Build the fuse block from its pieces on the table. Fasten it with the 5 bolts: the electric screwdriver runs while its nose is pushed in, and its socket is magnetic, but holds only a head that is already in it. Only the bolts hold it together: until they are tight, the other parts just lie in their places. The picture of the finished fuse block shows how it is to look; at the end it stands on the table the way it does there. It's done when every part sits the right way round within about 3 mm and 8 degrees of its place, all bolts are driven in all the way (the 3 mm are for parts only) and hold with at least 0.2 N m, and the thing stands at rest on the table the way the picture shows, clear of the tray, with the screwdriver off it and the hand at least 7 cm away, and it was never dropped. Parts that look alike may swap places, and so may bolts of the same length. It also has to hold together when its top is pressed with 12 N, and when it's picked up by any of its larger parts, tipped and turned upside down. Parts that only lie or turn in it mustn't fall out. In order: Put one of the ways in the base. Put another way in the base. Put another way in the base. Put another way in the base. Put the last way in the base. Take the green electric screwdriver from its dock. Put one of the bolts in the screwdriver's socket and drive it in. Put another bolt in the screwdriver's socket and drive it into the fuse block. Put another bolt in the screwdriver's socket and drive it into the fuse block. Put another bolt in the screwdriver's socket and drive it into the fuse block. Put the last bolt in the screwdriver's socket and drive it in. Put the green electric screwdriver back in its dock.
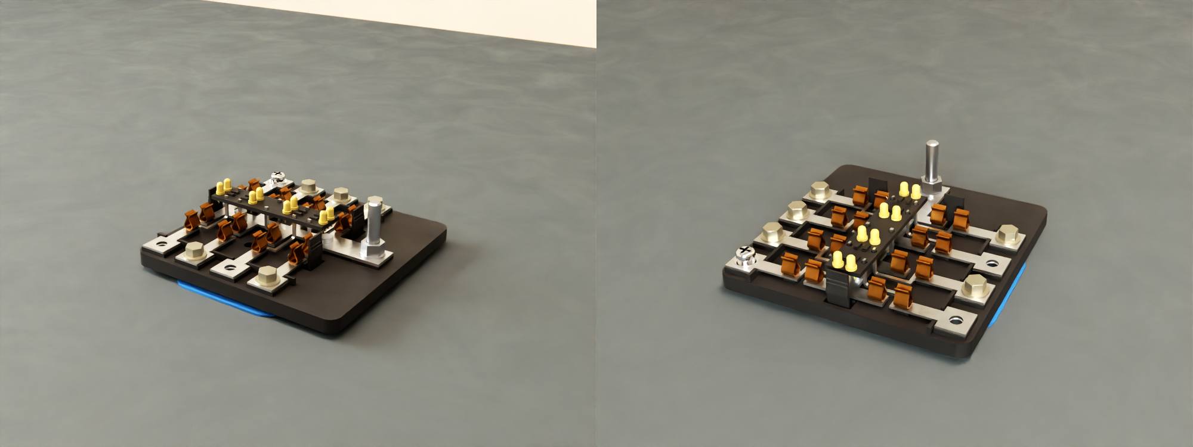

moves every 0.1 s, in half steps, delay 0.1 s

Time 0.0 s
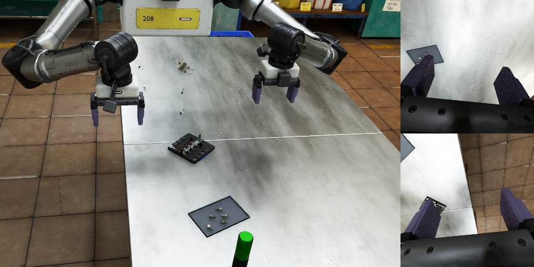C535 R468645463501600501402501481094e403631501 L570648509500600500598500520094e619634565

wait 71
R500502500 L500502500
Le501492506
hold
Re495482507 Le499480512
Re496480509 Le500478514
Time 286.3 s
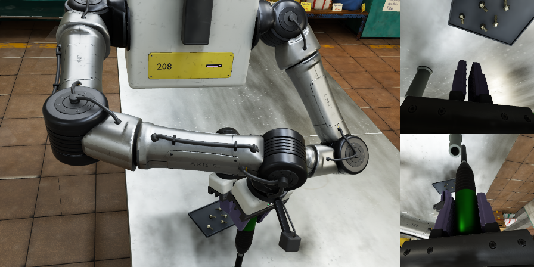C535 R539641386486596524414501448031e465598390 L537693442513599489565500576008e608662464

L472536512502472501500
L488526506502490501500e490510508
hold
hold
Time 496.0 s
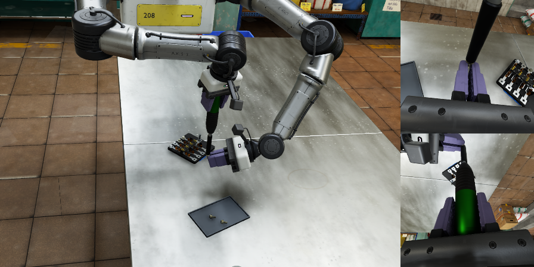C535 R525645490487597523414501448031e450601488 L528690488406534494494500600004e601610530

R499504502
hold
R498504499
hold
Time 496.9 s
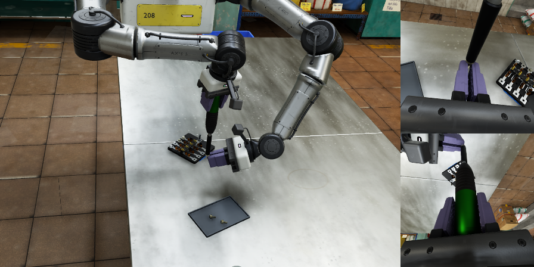C535 R525645491487597522414500448031e450601488 L528690488406534494494500600004e601610530

R503504502
hold
R504504501
R503504500
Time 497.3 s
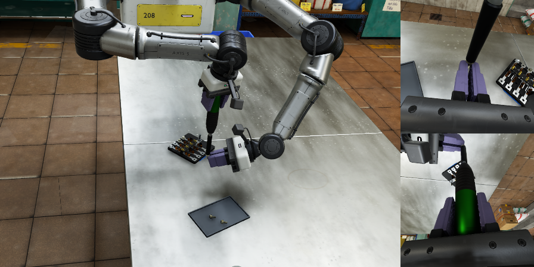C535 R526645491486597522414499448031e451600489 L528690488406534494494500600004e601610530

R503504500
hold
hold
hold
hold
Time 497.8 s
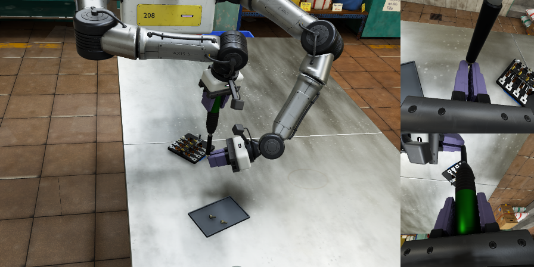C535 R526645491486596522414499448031e452600489 L528690488406534494494500600004e601610530

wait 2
R503506500
R502504497
hold
R502504501
hold
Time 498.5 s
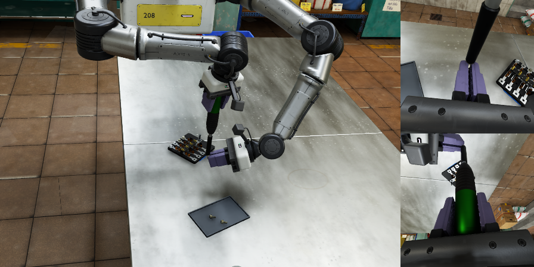C535 R526645490485596523414499448031e452601489 L528690488406534494494500600003e601610530

hold
hold
R500504500
R500504500500500500500
hold
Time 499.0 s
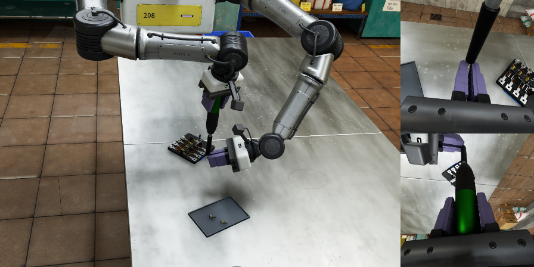C535 R526646491486596522414499448031e452601489 L528690488406534494494500600004e601610530

R500504500500500503500
hold
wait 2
R499504502
R498504503
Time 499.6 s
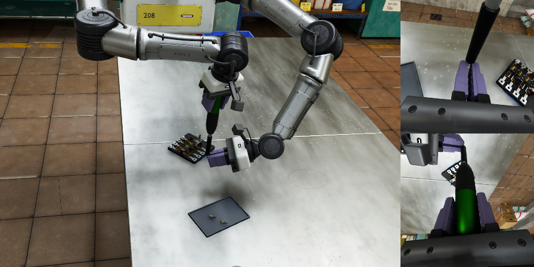C535 R526646491485596522414499449031e452601489 L528690488406534494494500600004e601610530

R499504502
R502504501
R501504498
R501504498
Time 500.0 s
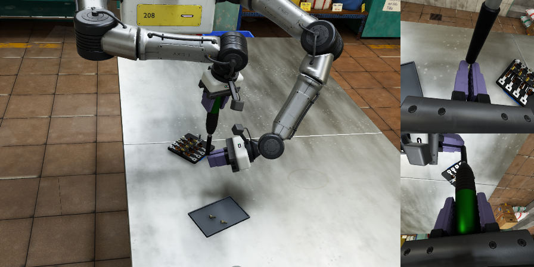C535 R526646491485596522414498449031e452601489 L528690488406534494494500600004e601610530

hold
R499504502
hold
hold
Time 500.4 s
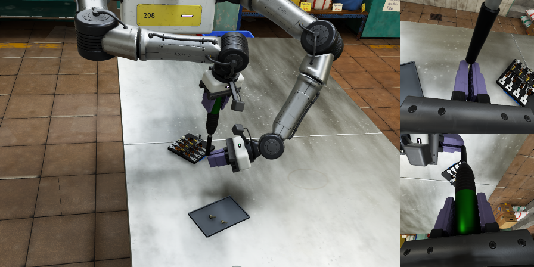C535 R526646490485596522414498449031e452601489 L528690488406534494494500600004e601610530

R500506500
R498506499
R497504498
R494504498
hold
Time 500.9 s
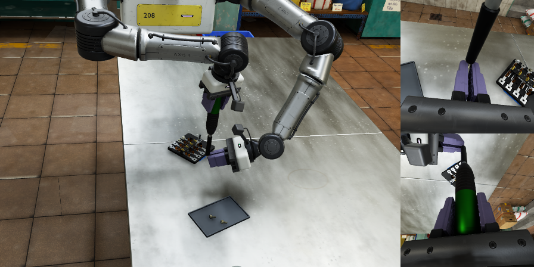C535 R526646490485596523414499448031e452601489 L528690488406534494494500600004e601610530

R496504502
R498504503
R499506504
R499506504
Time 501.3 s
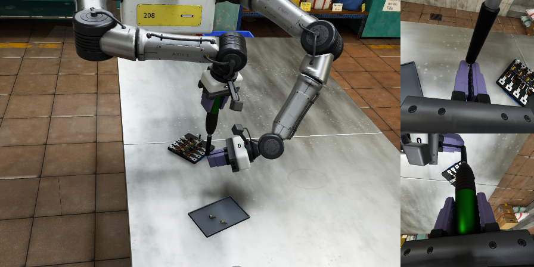C535 R525646491486596522414499449031e451601489 L528690488406534494494500600004e601610530

hold
R500504500
hold
hold
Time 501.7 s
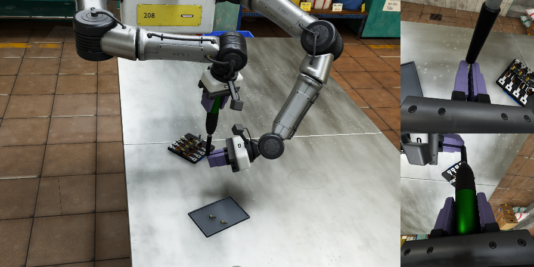C535 R526646491485596522414499449031e451601489 L528690489406534494494500600004e601610530

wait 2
R500506503
R499506504
R502504504
R503504502
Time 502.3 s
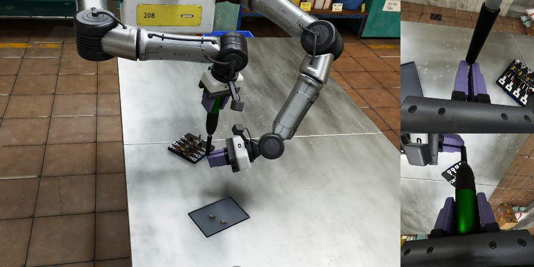C535 R526646491485596522414498449031e452601489 L528690489406534494494500600003e601610530

hold
R501504498
R498504499
hold
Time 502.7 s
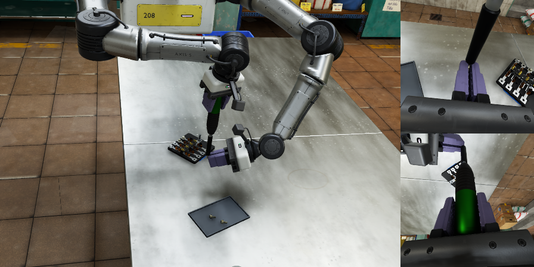C535 R526646491484596522414498448031e453601489 L528690488406534494494500600004e601610530

hold
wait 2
R500506500
R501506498
R501504498
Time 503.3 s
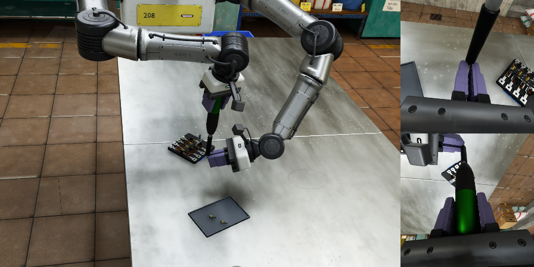C535 R526646491484596522414498448031e453601489 L528690488406534494494500600004e601610530

hold
R498504499500500500500
R497506500500498500500
hold
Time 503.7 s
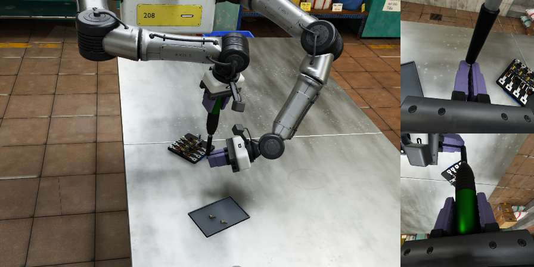C535 R526646490484596523414498448031e453601489 L528690488406534494494500600004e601610530

R500504500
R500504497
R501504496
R498504496
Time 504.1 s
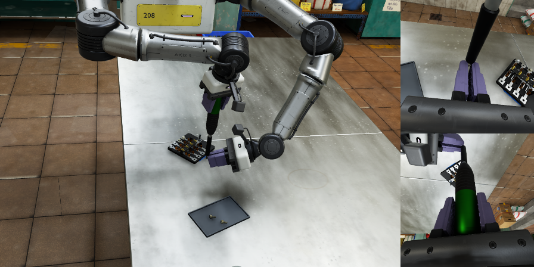C535 R526646490484596523415498447031e453601489 L528690488406534494494500600004e601610530

R498504496
R495504497
R496506499
R496506499
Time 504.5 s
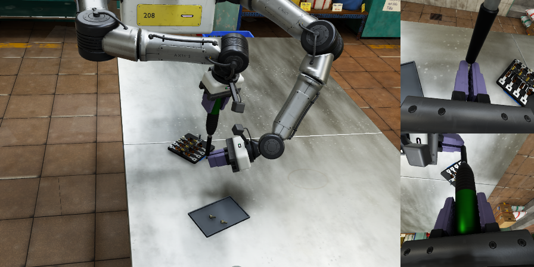C535 R526646490484596523415499448031e452601489 L528690488406534494494500600004e601610530

R496504499
R497504500
hold
R500506500
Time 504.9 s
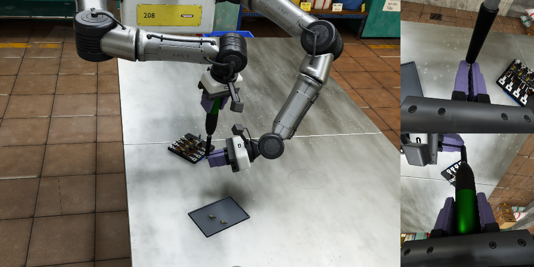C535 R525646490485596523415499448031e451601489 L528690488406534494494500600004e601610530

hold
hold
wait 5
R499504502
R497504500
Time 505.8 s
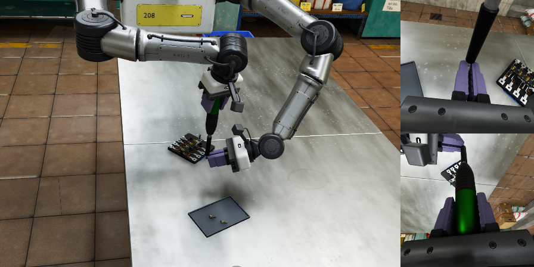C535 R526646490485596523415499448031e452601489 L528690488406534494494500600004e601610530

R494506501
R496506502
R497504505
R497504500
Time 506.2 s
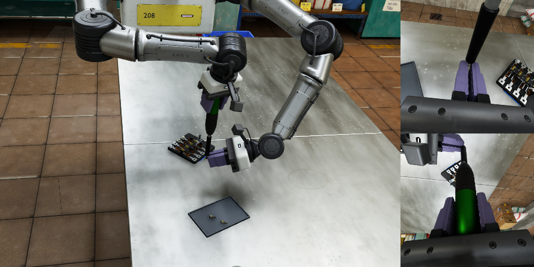C535 R525646491485596522415499448031e451601489 L528690488406534494494500600004e601610530

R500506497
R498506496500500503500
hold
R499504502
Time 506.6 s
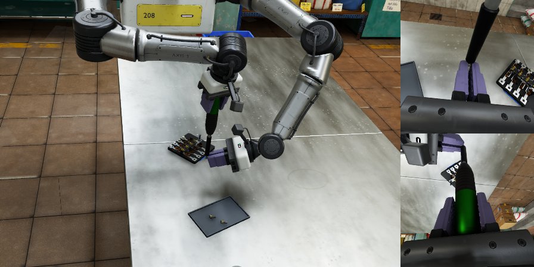C535 R525646490485596523415499447031e451601489 L528690488406534494494500600004e601610530

R503504502
hold
R500498500500500500500 L500500500500500500500
hold
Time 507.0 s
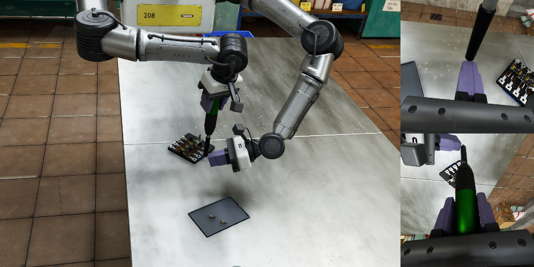C535 R525646490483596522415497448031e452601489 L528690488406534494494500600000e601610530

hold
hold
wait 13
L500500500500500500515
hold
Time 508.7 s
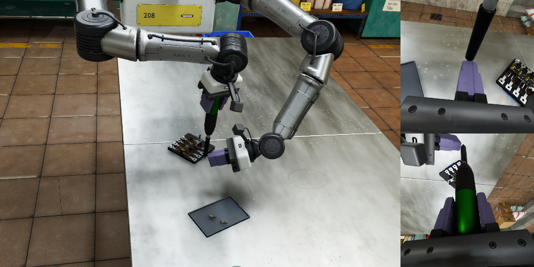C535 R525646490483596522415497448031e452601489 L528690488406534494494500600000e602610530

R501496498
R501494498
hold
R500496500
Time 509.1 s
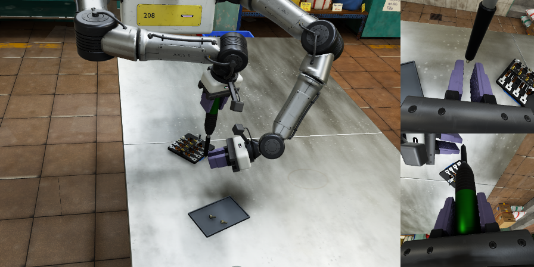C535 R525646490483596522415497448031e452601489 L528690488406534494494500600015e602610530

hold
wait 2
R500496500
hold
R500492500
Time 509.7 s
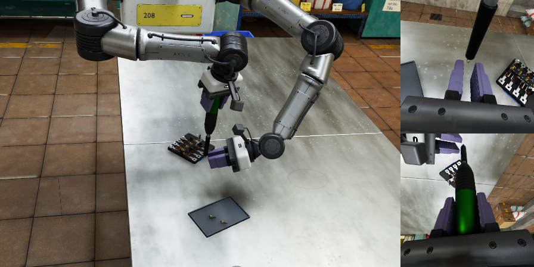C535 R525646491483596522415497448031e452601489 L528690489406534494494500600015e602610530

R501486498
R501480498
R501480498
R500484500
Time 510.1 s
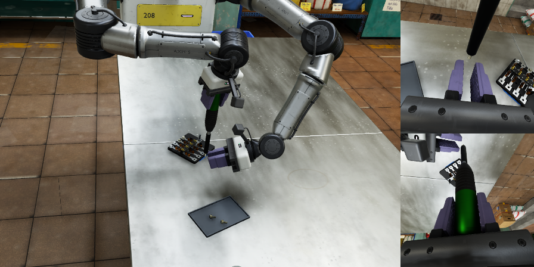C535 R525643490483596522415497448031e452599489 L528690488406534494494500600015e602610530

hold
hold
hold
hold
Re505562506 Le491492491
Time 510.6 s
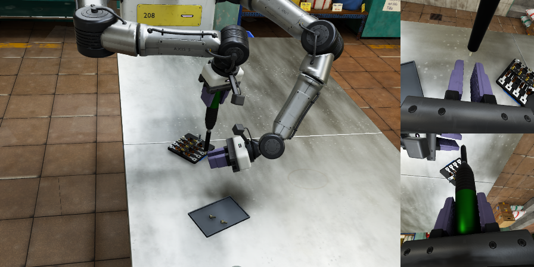C535 R525642490483596522415497448031e452599489 L528690489406534494494500600015e602610530

hold
hold
hold
hold
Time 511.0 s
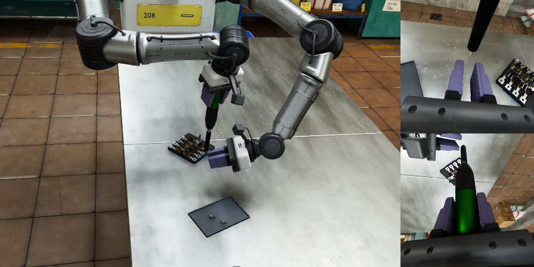C535 R525642491483596522415497448031e452607489 L528690489406534494494500600015e600609529

hold
hold
hold
hold
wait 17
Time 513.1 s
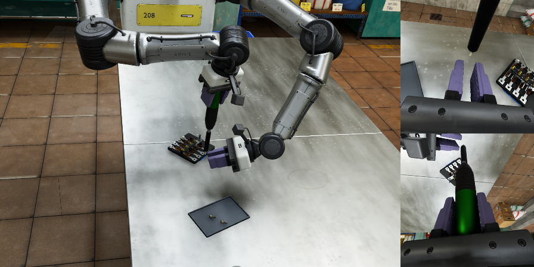C535 R525642490483596522415497448031e452607489 L528690489406534494494500600015e600609529

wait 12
R500490500
R496482502e495476497
R482476512e477464491
R463478521e456460489
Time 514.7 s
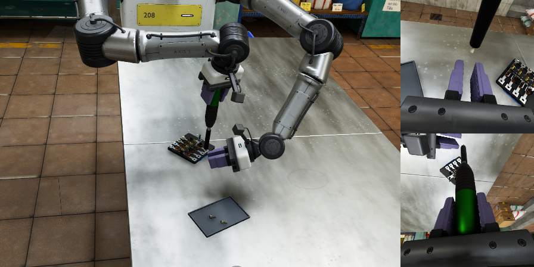C535 R524640491483596522415497447031e452605489 L528690489406534494494500600015e600609529

R444486534501500498500e438458488 L498500499
R432488541e425448489 L498496499500500500494
R426500543502502497500e421468491 Le503506500
R427500544
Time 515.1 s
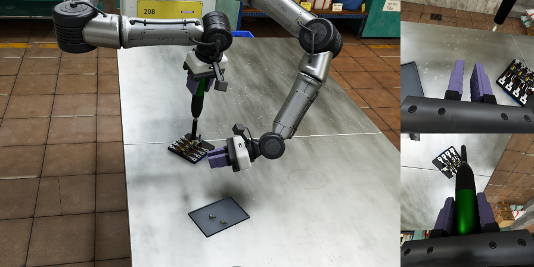C535 R511637499485596522415499448031e437595486 L528690488406534494494500600015e600609529

R434498542
R444494534501500498500
R459498523
R472500515
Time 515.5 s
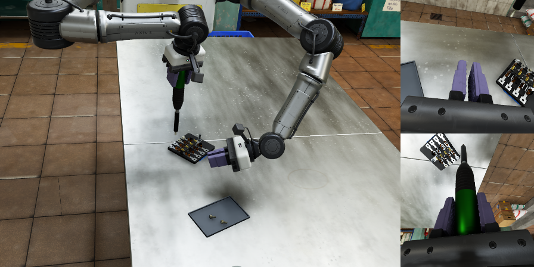C535 R499637506487596523414500448031e425595486 L528690488406534494493500600008e600609529

R487498508
R496498502
hold
hold
hold
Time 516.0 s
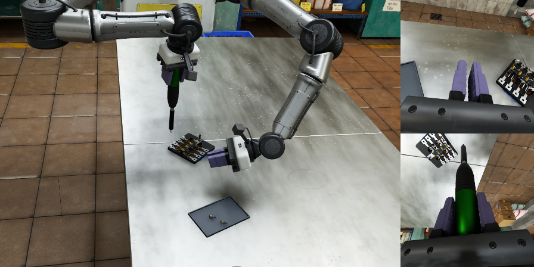C535 R498637507486596523414500448031e423595487 L528690488406534494494500600008e600609529

hold
L497502493496500499500
L493504483491498496500
L486506468483496493500
L480508452476494488500
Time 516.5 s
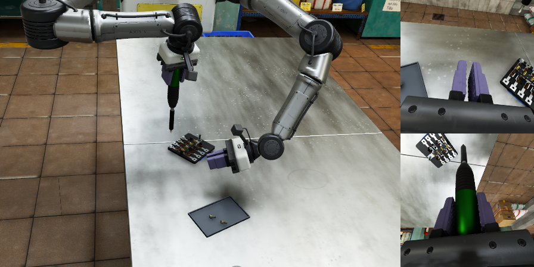C535 R498637507487596523414500448031e423595487 L527691486407535492493504600008e600609529

L477510440469492485500
L474510426462490481500
L471510416458488476500
L471506406456486472500
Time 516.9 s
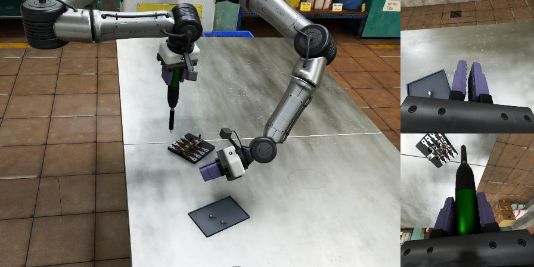C535 R498637507486596523414500448031e423595487 L521693471413543475489532594008e595613526

L472504400454484468500
L476502395455482463500
L481500394457480457500
L488498399462478454500
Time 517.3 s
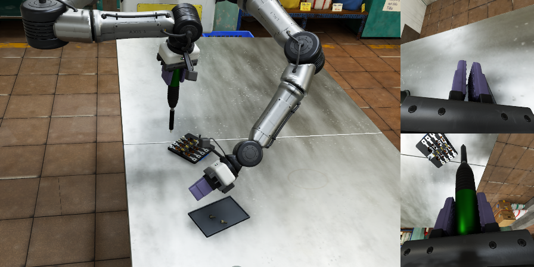C535 R498637507486596523414500448031e423595487 L517694453427551454490558581008e589618524

L496498404468478451500
L504500415475478448500e452532488
L512504428485480445500e453540494
L517514448497482444500e453544497
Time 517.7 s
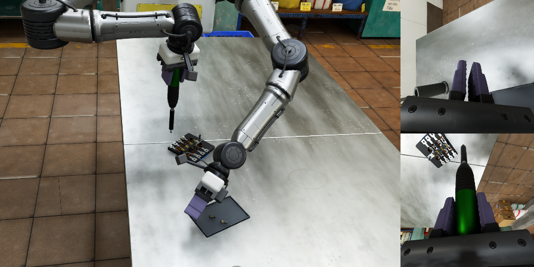C535 R498637507486596523414500448031e423595487 L516694432459561433506575565008e577625521

L524518466508482447500e452538498
L533522484518482454500e457532499
L547520503531478463500e470522501
L557520520538472473500e483514500
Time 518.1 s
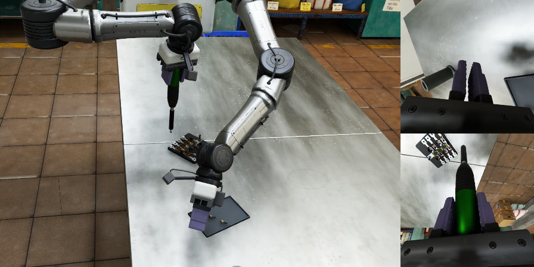C535 R498637507486596523414500448031e423595487 L522698428486576436520565573008e570630520

L559516531541470480500e493508500
L556510539540474484500e496504499
L547506545541478487500e496504502
L538502546541480490500
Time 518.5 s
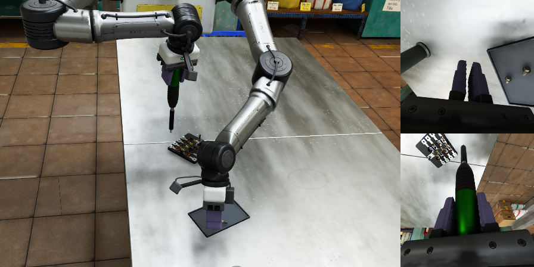C535 R498637507487596523414500448031e423596487 L533701435508591460511540591008e568633520

L530502548539484493500e496504499
L523498543535488495500
L518498540531490497500e499506502
L514494532526492498500
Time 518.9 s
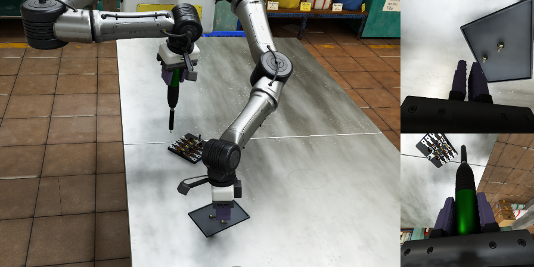C535 R498637507487596523414500448031e423595487 L539701444515598486503514599008e568633521

L509496526521494498500
L506496519514498498500
L502498511508500499500
L502498504
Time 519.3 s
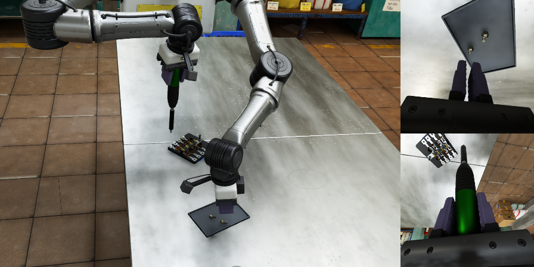C535 R498637507487596523414500448031e423596487 L540700450516599500500500600008e567633520

hold
hold
hold
hold
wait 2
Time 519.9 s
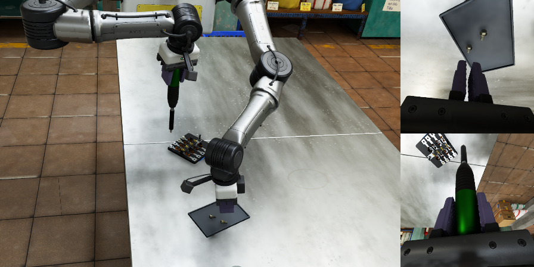C535 R498637507487596523414500448031e423596487 L541700449516599500500500600008e567633520

hold
hold
hold
hold
hold
hold
hold
hold
L500500500
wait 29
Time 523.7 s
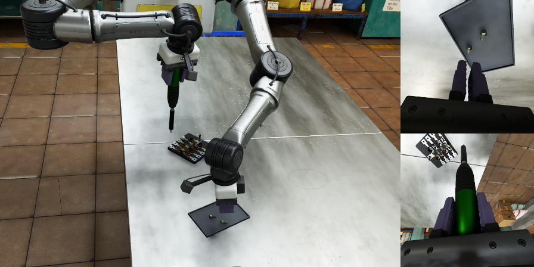C535 R498637507487596523414500448031e423596487 L541700450516599500500500600008e567633520

hold
hold
hold
hold
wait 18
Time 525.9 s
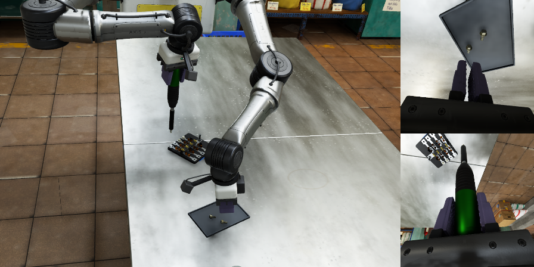C535 R498637507487596523414500448031e423596487 L541700450516599500500500600008e567633520

L504506501500498500500
L516528502500494500500
L525546503502490501500
L520550502
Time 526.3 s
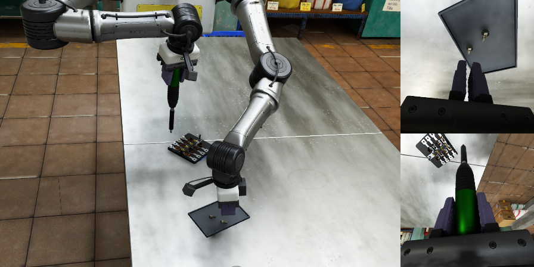C535 R498637507487596523414500448031e423596487 L543703450516599501497500600008e567634521

L510544500499496502500
L503534500
L500524500500500500492
L500512500
